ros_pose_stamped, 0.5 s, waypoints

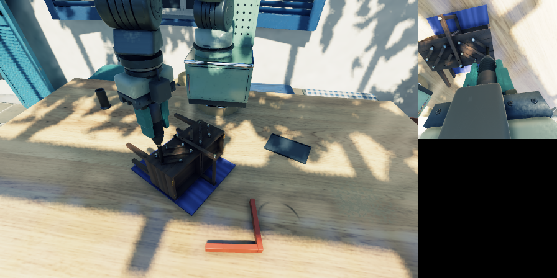R 497 -96 241, 0 -1 -100, 87 -49 1, 32. Camera 816 61 502, -74 -9 -66, -14 99 1
pose: {position: {x: 0.4967, y: -0.0961, z: 0.2406}, orientation: {x: 0.863, y: 0.506, z: -0.001, w: 0.005}}
gripper: {position: 0.0324}

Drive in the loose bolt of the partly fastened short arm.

pose: {position: {x: 0.4970, y: -0.0953, z: 0.2366}, orientation: {x: 0.863, y: 0.506, z: 0.002, w: 0.002}}
gripper: {position: 0.0224}
